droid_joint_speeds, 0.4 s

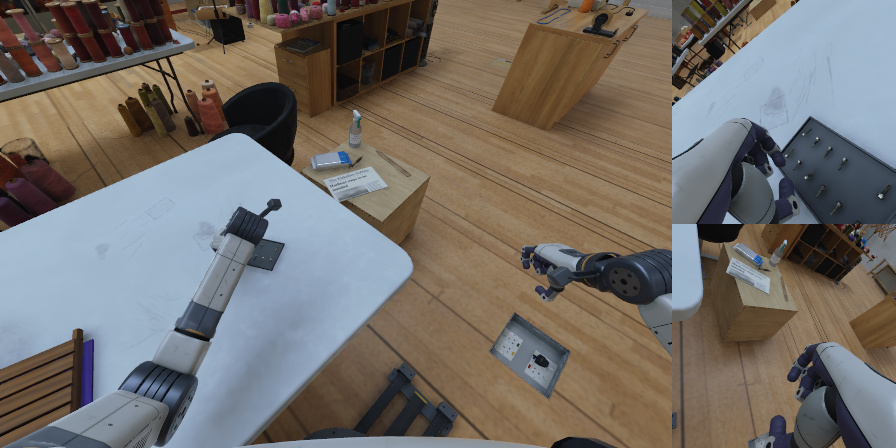R joints -26 53 23 118 50 -62 11, 419 -449 129, 0 0 -100, 100 0 0, 26, tips 16 18 107, 16 76 107, 6 44 75, -10 40 66, -21 39 59. L joints 22 9 -21 87 -19 -92 69, 588 239 38, 0 0 -100, -60 -80 0, 5, tips 18 -32 106, 18 -62 108, 6 -44 74, -10 -40 66, -21 -39 59. Torso joints 736. Base. Head -3 49. Camera 127 -3 684, 65 -3 -76, -5 -100 0

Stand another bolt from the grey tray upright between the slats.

[0.00, 0.00, 0.00, 0.01, 0.00, -0.01, 0.01, 0.73, 0.000, 0.000, 0.000, 0.000, 0.000, 0.000, 0.000, 0.000, 0.000, 0.000, 0.000, 0.000, 0.000, 0.000, 0.000, -0.05, 0.31, -0.12, 0.12, 0.51, 0.49, -0.58, 0.93, 0.000, 0.003, 0.000, 0.000, -0.003, 0.000, 0.000, 0.000, 0.000, 0.000, 0.000, 0.000, 0.000, 0.000, 0.000, -0.001, 0.000, 0.000, 0.000, 0.00, 0.00]
